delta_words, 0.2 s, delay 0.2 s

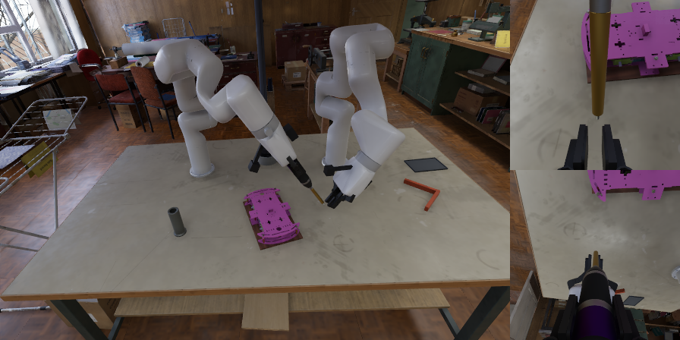R 83 427 647, 50 86 8, -21 4 98, 31. L 213 581 666, -58 81 -9, -16 0 99, 13. Camera 724, -4 55 83, 100 8 0

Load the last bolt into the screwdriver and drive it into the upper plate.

R left 7 up 12 near 2 tipaway 0 close 31 L right 9 up 11 away 1 tipaway 0 open 1
